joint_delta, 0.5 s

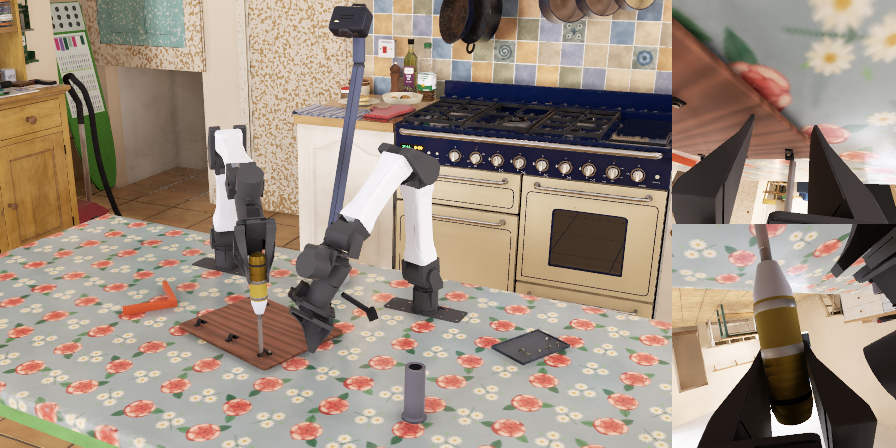R joints 45 23 80 16 92 1, 469 95 953, 65 58 -49, -67 74 0, 36. L joints 16 6 123 27 70 -35, 378 170 783, 27 -44 -86, 83 55 -2, 55. Camera 1764 1012 1600, -83 -47 -32, -49 87 -1

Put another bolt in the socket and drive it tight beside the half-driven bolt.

R500503499495500500490
